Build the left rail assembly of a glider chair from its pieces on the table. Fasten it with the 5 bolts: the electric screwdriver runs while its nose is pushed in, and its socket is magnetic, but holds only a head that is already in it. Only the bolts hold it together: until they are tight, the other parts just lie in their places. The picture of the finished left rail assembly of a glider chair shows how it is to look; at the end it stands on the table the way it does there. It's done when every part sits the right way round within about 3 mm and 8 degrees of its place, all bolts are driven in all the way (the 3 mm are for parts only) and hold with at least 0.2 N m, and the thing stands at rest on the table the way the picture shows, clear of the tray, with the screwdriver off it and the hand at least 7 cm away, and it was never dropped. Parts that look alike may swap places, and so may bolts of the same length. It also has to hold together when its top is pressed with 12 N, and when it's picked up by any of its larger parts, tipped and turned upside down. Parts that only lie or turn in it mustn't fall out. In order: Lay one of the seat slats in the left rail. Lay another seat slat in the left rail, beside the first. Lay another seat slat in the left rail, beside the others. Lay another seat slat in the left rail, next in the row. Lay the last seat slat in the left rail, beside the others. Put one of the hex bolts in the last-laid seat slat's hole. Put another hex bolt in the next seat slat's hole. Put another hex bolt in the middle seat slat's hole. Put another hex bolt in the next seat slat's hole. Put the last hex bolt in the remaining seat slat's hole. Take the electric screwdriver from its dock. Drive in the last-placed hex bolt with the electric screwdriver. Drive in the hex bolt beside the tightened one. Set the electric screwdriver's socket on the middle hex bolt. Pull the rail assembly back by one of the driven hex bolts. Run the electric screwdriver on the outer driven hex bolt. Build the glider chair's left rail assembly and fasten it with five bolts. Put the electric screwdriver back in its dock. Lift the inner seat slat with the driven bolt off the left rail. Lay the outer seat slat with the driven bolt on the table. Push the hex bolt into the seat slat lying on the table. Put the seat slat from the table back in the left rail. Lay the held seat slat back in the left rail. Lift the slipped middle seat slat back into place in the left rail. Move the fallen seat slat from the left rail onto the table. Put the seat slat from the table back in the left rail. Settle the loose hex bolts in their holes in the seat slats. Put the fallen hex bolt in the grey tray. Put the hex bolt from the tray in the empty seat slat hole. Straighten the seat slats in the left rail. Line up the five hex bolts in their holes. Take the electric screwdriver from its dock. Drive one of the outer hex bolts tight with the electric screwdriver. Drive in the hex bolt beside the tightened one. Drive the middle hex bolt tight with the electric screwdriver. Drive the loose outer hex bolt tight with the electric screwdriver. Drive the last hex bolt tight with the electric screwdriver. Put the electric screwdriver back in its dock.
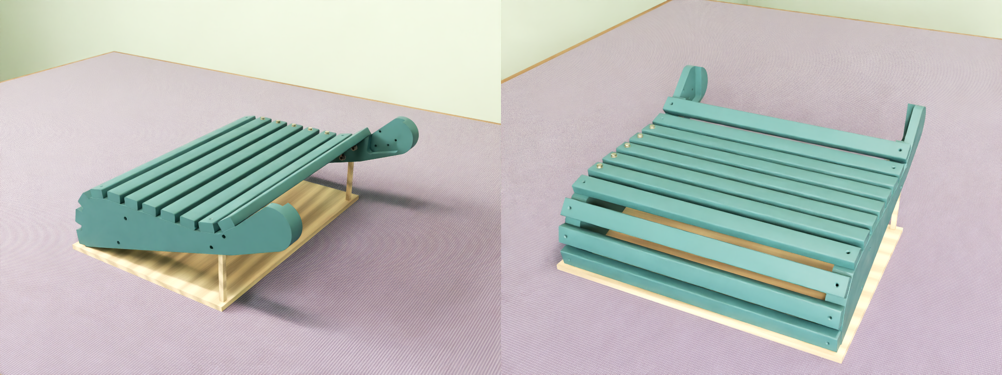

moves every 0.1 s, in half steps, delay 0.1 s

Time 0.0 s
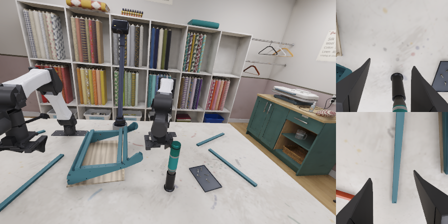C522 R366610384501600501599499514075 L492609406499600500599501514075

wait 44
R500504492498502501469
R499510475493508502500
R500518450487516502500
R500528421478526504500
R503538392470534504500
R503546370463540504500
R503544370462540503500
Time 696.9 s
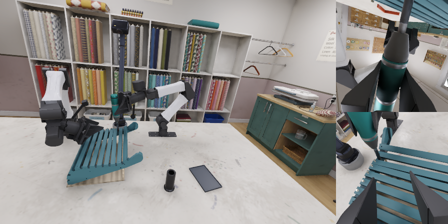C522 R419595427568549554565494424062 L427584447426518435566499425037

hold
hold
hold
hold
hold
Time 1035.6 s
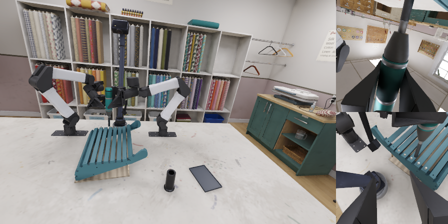C522 R410589480569562463457493410062 L417575449433507426574502433037

hold
hold
hold
hold
hold
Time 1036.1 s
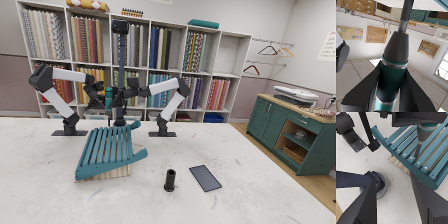C522 R410589480569562463457493410062 L417575449433507426574502433037

hold
hold
hold
hold
hold
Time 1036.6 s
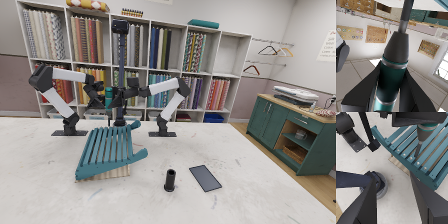C522 R410589480569562463457493410062 L417575449433507426574502433037

hold
hold
hold
hold
hold
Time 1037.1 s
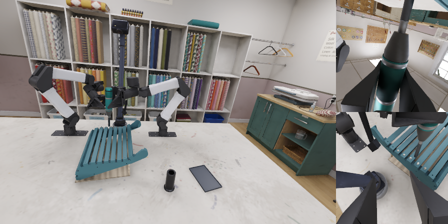C522 R410589480569562463457493410062 L417575449433507426574502433037

hold
hold
hold
hold
L500416500
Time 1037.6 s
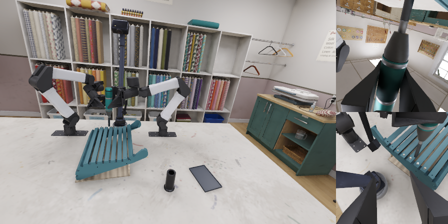C522 R410589480569562463457493410062 L417575449433507426574502433037

L494422505494498527500
L489426509491498524500
L489428516489496522500
L491426518
L498418514490496526500
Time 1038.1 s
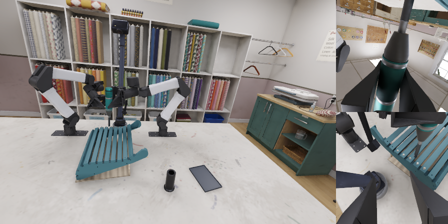C522 R410589480569562463457493410062 L417575450433507427574501432037

L504410507491494531500
L506406500492494533500
L507404498
L507404498
L506402500
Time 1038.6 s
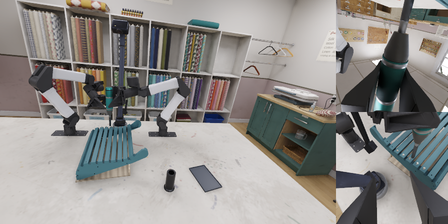C522 R410589480569562463457493410062 L417576452433507426574497433037

L504404499496498536500
L504406501496498536500
hold
hold
hold
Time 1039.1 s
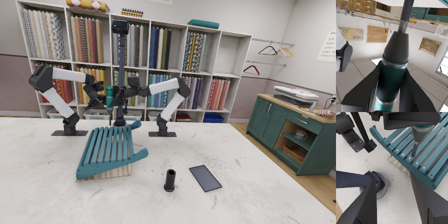C522 R410589480569562463457493410062 L417575452433506426574498433037

hold
hold
hold
hold
hold
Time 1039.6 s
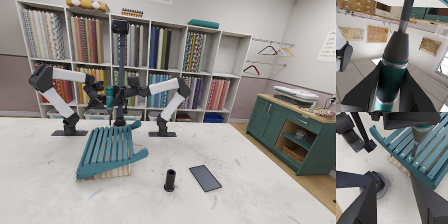C522 R410589480569562463457493410062 L417575452433506426574498433037

hold
hold
hold
hold
hold
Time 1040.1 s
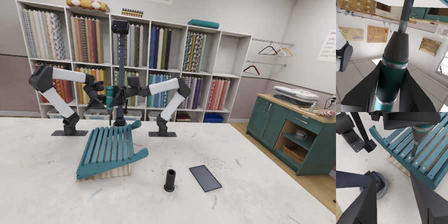C522 R410589480569562463457493410062 L417575452433506426574498433037

hold
hold
hold
hold
hold
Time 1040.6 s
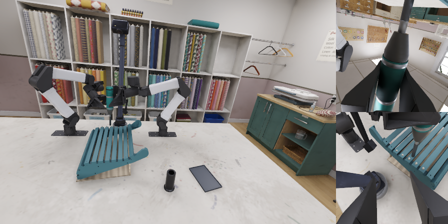C522 R410589480569562463457493410062 L417575452433506426574498433037

hold
hold
hold
hold
hold
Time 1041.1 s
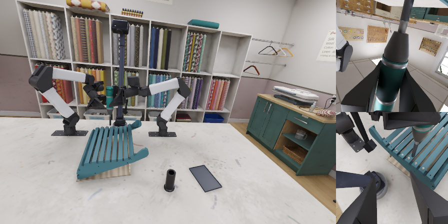C522 R410589480569562463457493410062 L417575452433506426574498433037

hold
hold
hold
hold
hold
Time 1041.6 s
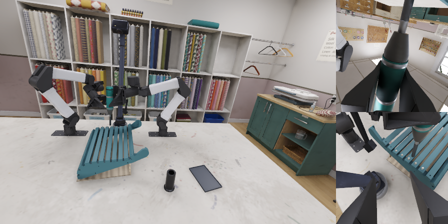C522 R410589480569562463457493410062 L417575452433506426574498433037

hold
hold
hold
hold
hold
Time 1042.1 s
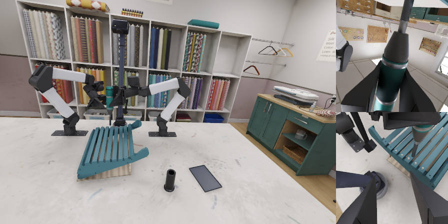C522 R410589480569562463457493410062 L417575452433506426574498433037

hold
hold
hold
hold
hold
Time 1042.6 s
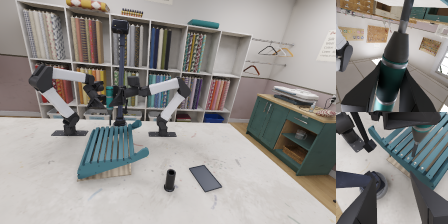C522 R410589480569562463457493410062 L417575452433506426574498433037

hold
hold
hold
hold
hold
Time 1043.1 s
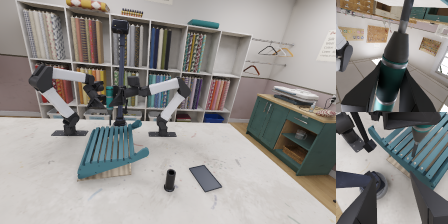C522 R410589480569562463457493410062 L417575452433506426574498433037

hold
hold
L502414499498498535500
L508420500504498535500
L514426502508498536500
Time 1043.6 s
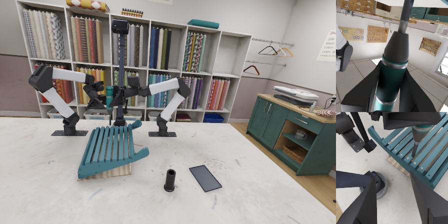C522 R410589480569562463457493410062 L417575452433506426574498433037

L514428502510498536500
hold
L508430502
hold
hold
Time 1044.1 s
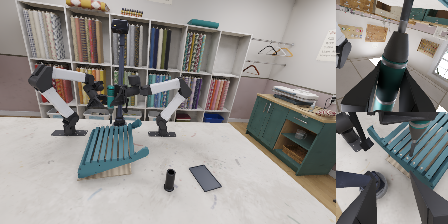C522 R410589480569562463457493410062 L419574452433507426574502433037

hold
hold
hold
hold
hold
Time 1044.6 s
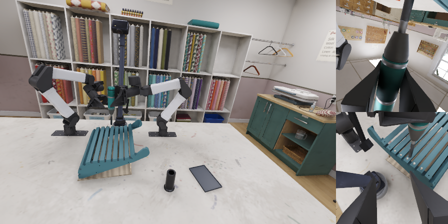C522 R410589480569562463457493410062 L419575453433508426574503433037

hold
hold
hold
hold
hold
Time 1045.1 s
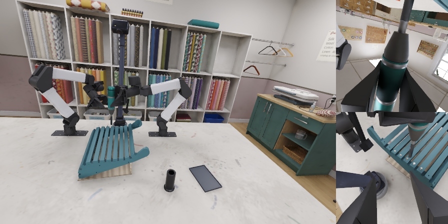C522 R410589480569562463457493410062 L419575453433508426574503433037

hold
hold
hold
hold
hold
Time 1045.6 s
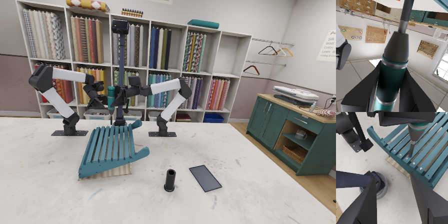C522 R410589480569562463457493410062 L419575453433508426574503433037

hold
hold
hold
hold
hold
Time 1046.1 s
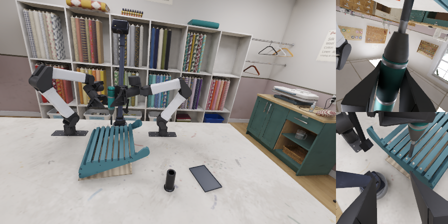C522 R410589480569562463457493410062 L419575453433508426574503433037

hold
hold
hold
hold
hold
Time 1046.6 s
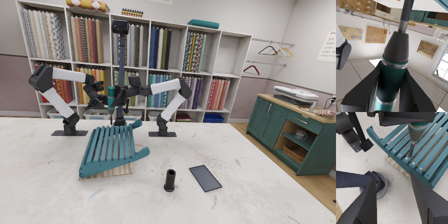C522 R410589480569562463457493410062 L419575453433508426574503433037

hold
hold
hold
hold
hold
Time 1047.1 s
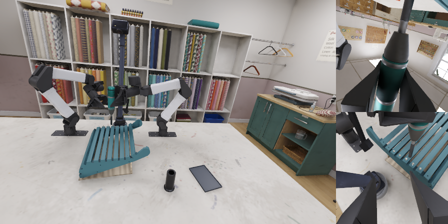C522 R410589480569562463457493410062 L419575453433508426574503433037

hold
hold
hold
hold
hold
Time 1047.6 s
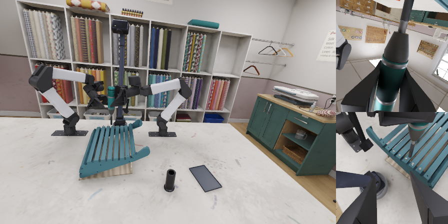C522 R410589480569562463457493410062 L419575453433508426574503433037

hold
hold
hold
hold
hold
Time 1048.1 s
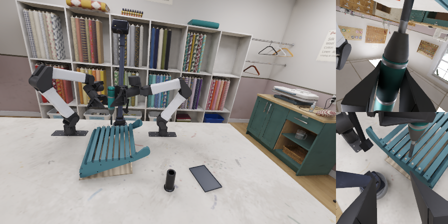C522 R410589480569562463457493410062 L419575453433508426574503433037

hold
hold
hold
hold
hold
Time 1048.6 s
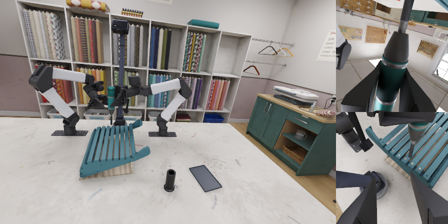C522 R410589480569562463457493410062 L419575453433508426574503433037

hold
hold
hold
hold
hold
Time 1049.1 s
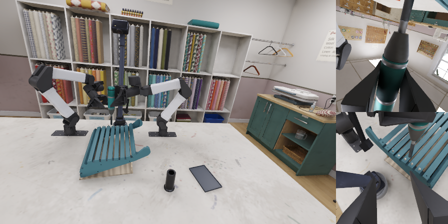C522 R410589480569562463457493410062 L419575453433508426574503433037

hold
hold
hold
hold
L501426502499496531500
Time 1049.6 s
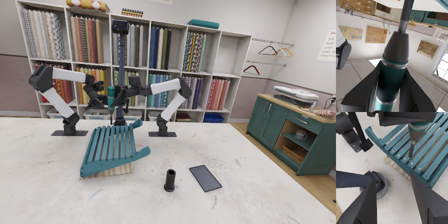C522 R410589480569562463457493410062 L419575453433508426574503433037

L501434511498492527500
L501438517498486527500
L506432516498486529500
L507426510497488530500
hold
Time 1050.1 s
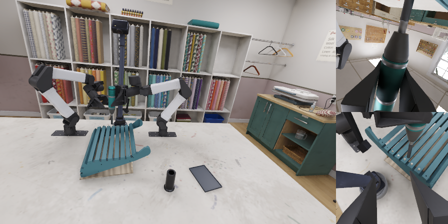C522 R410589480569562463457493410062 L419575455434508425575502434037

L506426493
L504426495499492533500
L501426496
hold
hold
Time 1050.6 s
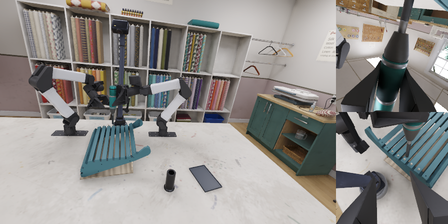C522 R410589480569562463457493410062 L421574455437507423577502437037

L498426499
hold
hold
hold
hold
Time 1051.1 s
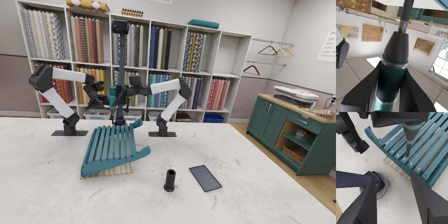C522 R410589480569562463457493410062 L421574455437507423578502437037

hold
hold
hold
hold
hold
